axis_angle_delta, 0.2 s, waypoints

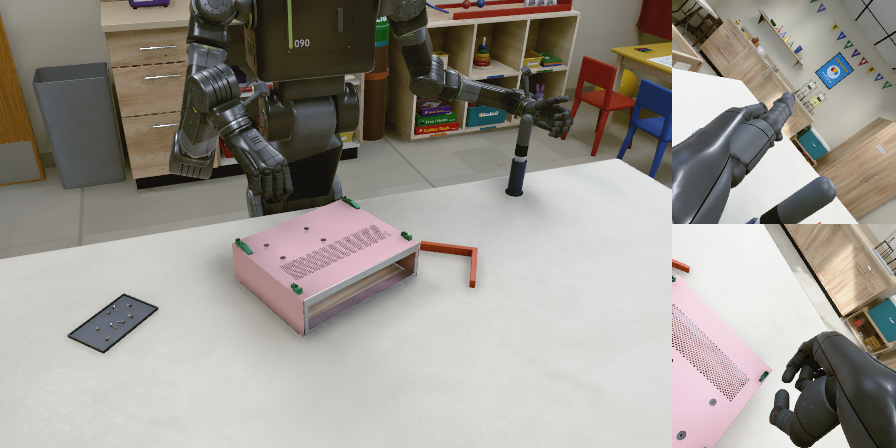R 437 -208 254, 0 0 -100, 82 57 0, 2, tips 18 34 107, 18 59 108, 6 44 75, -10 40 66, -21 39 59. L 136 594 200, 69 -72 4, -72 -69 -9, 0, tips 64 -96 80, 23 -80 105, 5 -84 111, -13 -78 106, -32 -68 91. Base. Camera 1394 -395 792, -81 27 -52, 31 95 0

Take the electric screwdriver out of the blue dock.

right position: 0.0 0.0 0.0; thumb: 0.0 0.1 0.0; index: 0.0 0.0 0.0; middle: 0.0 0.0 0.0; ring: 0.0 0.0 0.0; little: 0.0 -0.1 -0.1
left position: 2.7 -3.0 0.2; rotation: -0.19 -0.48 0.86 0.1; thumb: 0.0 0.0 0.1; index: 0.0 0.0 0.0; middle: 0.0 0.0 0.0; ring: 0.0 0.0 0.0; little: 0.0 0.0 0.0
base: 0.0 0.0 0.0
